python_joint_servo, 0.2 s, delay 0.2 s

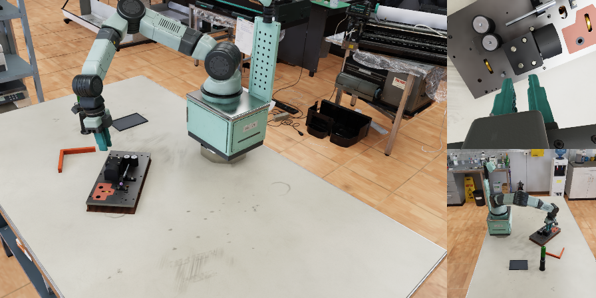R joints 57 66 62 103 122 -59 86, 450 -134 137, -8 15 -99, 84 54 1, 19. Camera 1001 1020 933, -59 -60 -54, -74 68 5
arm.servo_j([0.994, 1.152, 1.073, 1.798, 2.125, -1.022, 1.497])
arm.gripper.move(0.019)

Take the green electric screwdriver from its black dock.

arm.servo_j([1.082, 1.144, 1.187, 1.759, 2.124, -1.145, 1.107])
arm.gripper.move(0.025)
